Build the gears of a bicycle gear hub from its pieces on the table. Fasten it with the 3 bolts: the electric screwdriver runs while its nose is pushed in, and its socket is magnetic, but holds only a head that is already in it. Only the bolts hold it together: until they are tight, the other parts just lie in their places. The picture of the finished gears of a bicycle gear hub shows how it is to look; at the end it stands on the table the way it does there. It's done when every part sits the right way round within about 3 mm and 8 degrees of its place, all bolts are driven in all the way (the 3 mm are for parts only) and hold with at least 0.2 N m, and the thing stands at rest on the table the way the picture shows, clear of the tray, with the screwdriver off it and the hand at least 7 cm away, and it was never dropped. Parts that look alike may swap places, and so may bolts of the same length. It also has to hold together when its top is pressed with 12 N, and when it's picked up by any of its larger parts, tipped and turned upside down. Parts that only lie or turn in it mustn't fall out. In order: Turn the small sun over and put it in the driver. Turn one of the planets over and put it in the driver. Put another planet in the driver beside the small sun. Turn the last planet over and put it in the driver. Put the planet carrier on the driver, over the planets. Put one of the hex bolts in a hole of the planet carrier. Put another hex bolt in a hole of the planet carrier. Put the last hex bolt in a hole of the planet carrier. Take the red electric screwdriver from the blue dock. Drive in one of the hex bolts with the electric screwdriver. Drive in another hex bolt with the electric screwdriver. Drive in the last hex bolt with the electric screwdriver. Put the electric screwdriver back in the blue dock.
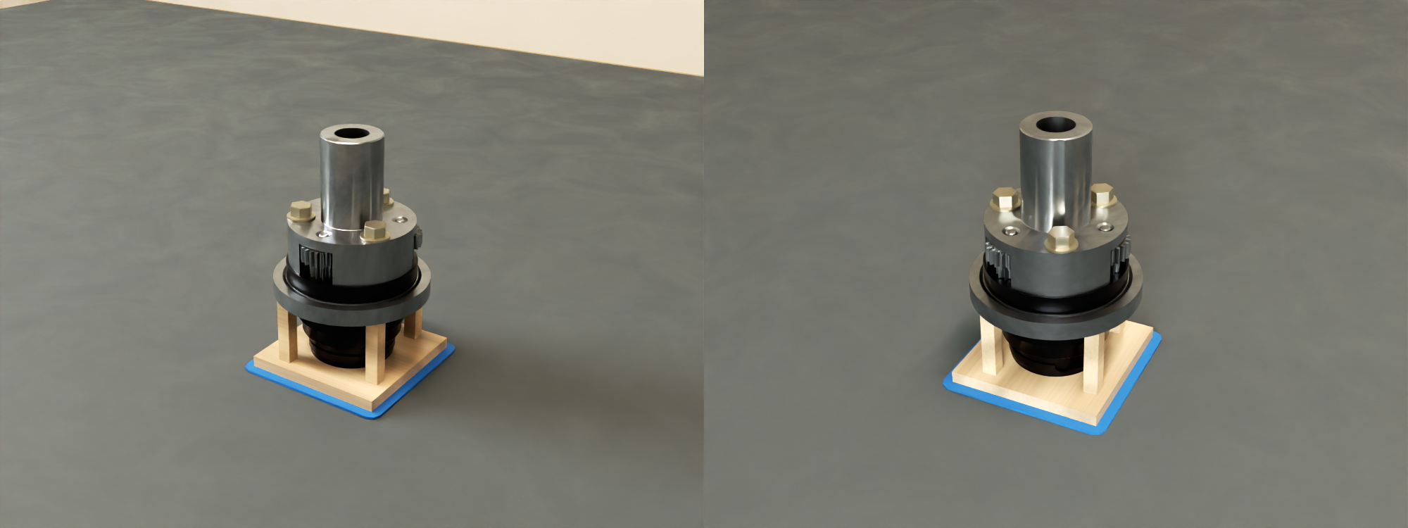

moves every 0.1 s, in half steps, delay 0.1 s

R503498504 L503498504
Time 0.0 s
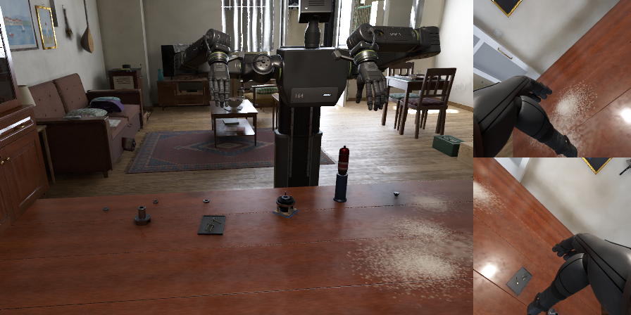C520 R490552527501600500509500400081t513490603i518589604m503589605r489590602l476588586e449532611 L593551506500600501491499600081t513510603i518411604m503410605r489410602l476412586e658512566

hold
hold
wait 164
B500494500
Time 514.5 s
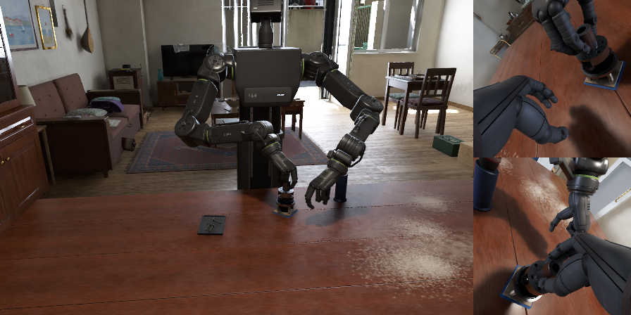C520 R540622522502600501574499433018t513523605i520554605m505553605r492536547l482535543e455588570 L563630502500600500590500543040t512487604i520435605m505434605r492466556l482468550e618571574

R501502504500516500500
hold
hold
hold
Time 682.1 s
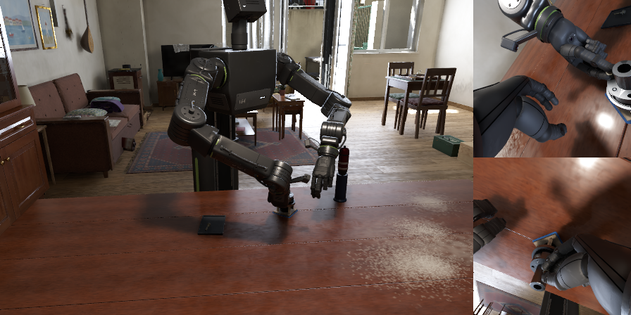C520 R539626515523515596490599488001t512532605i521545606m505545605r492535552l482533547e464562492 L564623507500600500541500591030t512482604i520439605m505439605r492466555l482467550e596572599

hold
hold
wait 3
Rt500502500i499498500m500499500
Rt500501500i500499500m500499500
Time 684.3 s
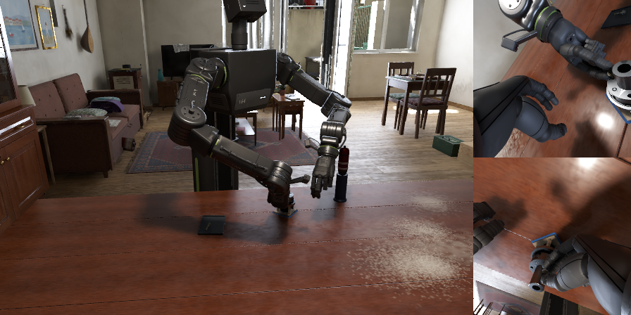C520 R539626514523515596490599488007t512529605i521549606m505548606r492535552l482533547e464562492 L564623507500600500541500591030t512482604i520439605m505439605r492466555l482467550e596572599

R496496489r500500502
R495494485t501501500l500500501
R494490479l500500501e505490495
R494488475t500497500i499503500m500503500r500499501l500500501
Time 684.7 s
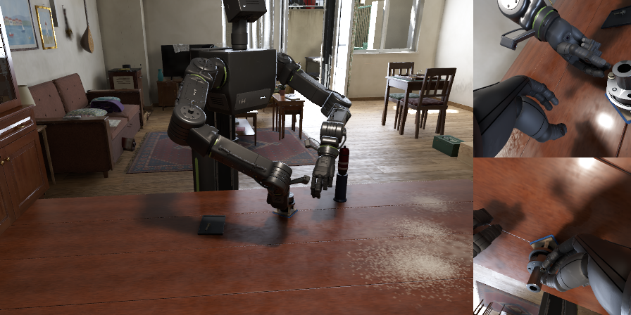C520 R538625512523515596490599488007t512529605i521549606m505549606r492535554l482533548e464562492 L564623507500600500541500591030t512482604i520439605m505439605r492466555l482467550e596572599

R493486473t500496500i499504500m500505500r500499501l500500502
R491486473
R492486479
R496488487
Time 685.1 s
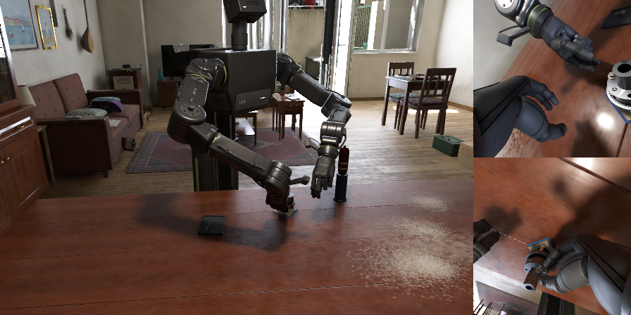C520 R537624507523515596490599488015t512526605i520553606m505554606r492534555l482533550e464560491 L564623507500600500541500591030t512482604i520439605m505439605r492466555l482467550e596572599

hold
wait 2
R498498502
hold
hold
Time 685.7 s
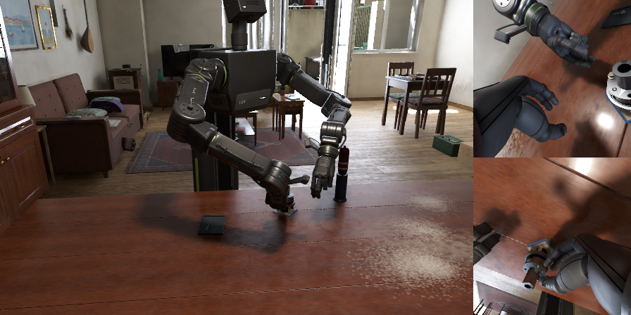C520 R536622505524515596490599488016t512526605i520553606m505554606r492534555l482533550e464559491 L564623507500600500541500591030t512482604i520439605m505439605r492466555l482467550e596572599

R500498502
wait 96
R501494504 L500492502
R501488504e504490497 L500484502
R501480504 L501470504
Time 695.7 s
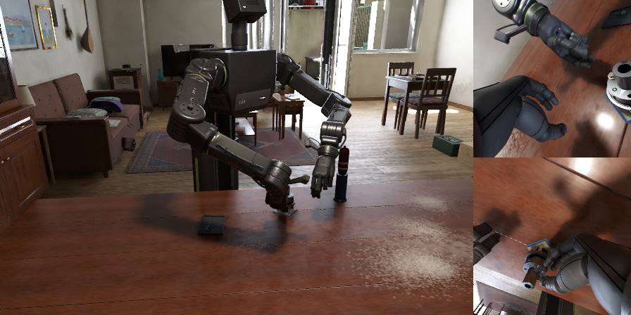C520 R537622505523515596490599488016t512526605i520553606m505554606r492534555l482533550e464559491 L564622507500600500541500591030t512482604i520439605m505439605r492466555l482467550e597572599

R500474502e501478494 L501460504
R500468502 L498452502
R500466502 L498450500
R498472502 L498458502
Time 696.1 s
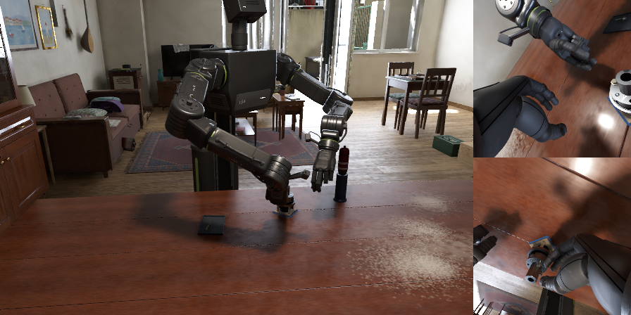C520 R537618505524515596490599487016t512526605i520553606m505554606r492534555l482533550e463556490 L564616507500600500541500591030t512482604i520439605m505439605r492466555l482467550e598570599

R498480502 L499470504
hold
hold
L500496502
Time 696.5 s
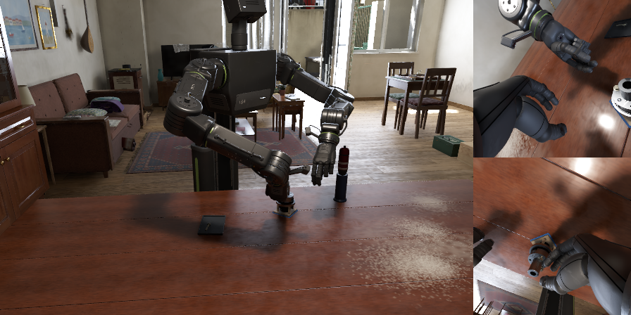C520 R537615505524515596490599487016t512526605i520553606m505554606r492534555l482533550e462554490 L563612507500600500541500591030t512482604i520439605m505439605r492466555l482467550e599568599

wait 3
R499498504
hold
B497497498
B489490493
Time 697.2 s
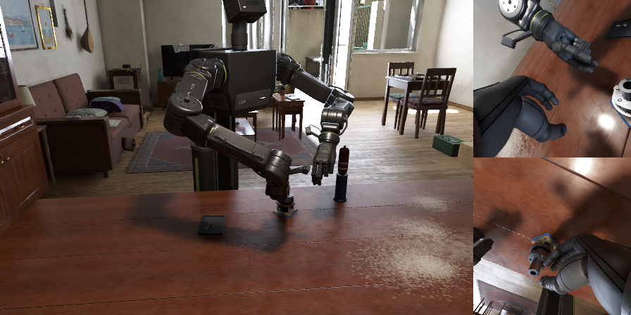C520 R536615505524515596490599488016t512526605i520553606m505554606r492534555l482533550e462554490 L563611507500600500542500591030t512482604i520439605m505439605r492466555l482467550e599567598

B479481486
B470472479
B462465474
B456461471
